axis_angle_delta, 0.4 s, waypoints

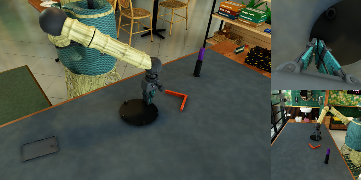R 690 -9 36, -9 0 -100, -1 -100 0, 6. Camera 1401 -633 830, -63 48 -61, 58 81 3

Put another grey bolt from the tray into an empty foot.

position: -0.1 0.0 0.0; gripper: 1.2
